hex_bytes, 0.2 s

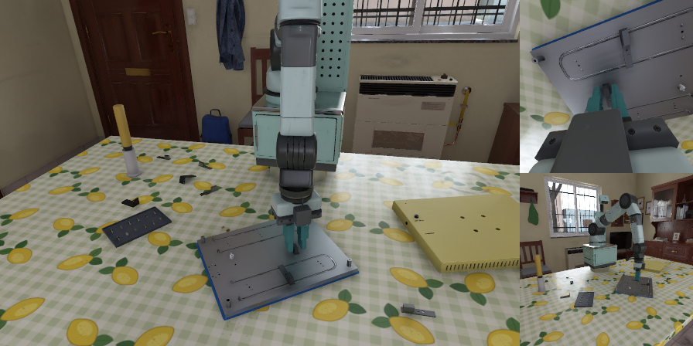R 61 486 590, 0 100 0, -97 0 -26, 20. Camera 1282, -2 46 89, 100 4 0

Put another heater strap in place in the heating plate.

7F580782A800800800CA4
